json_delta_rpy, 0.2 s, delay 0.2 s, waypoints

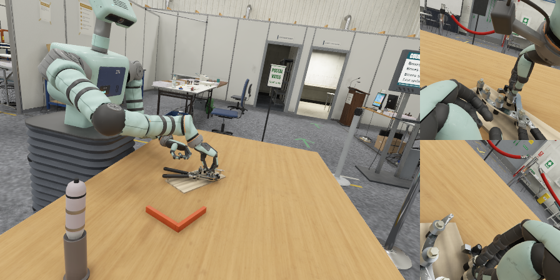R 604 -85 52, 10 5 -99, 99 2 10, 1, tips 13 33 104, 20 45 105, 6 47 105. L 482 -56 54, 44 -74 -50, -86 -51 0, 4, tips 15 -27 90, 15 -52 91, 5 -36 62. Base. Camera 739 -945 449, -16 94 -30, 97 21 14

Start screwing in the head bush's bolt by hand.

{"right": {"position": {"x": 0.5, "y": 1.2, "z": 0.2}, "rotation": {"roll": 2.6, "pitch": 2.0, "yaw": -34.4}, "grip": 0.00, "thumb": {"thumb_x": -0.1, "thumb_y": 1.6, "thumb_z": -0.2}, "index": {"index_x": -0.3, "index_y": -1.1, "index_z": -0.3}, "middle": {"middle_x": -0.1, "middle_y": -0.8, "middle_z": 0.0}}, "left": {"position": {"x": -0.5, "y": 0.8, "z": 0.3}, "rotation": {"roll": 0.0, "pitch": 0.0, "yaw": -0.5}, "thumb": {"thumb_x": 0.0, "thumb_y": 0.1, "thumb_z": 0.0}, "index": {"index_x": -0.1, "index_y": 0.0, "index_z": -0.1}, "middle": {"middle_x": 0.0, "middle_y": -0.1, "middle_z": -0.7}}, "base": {"forward": 0.2, "left": 0.7, "turn_left": 0.0}}
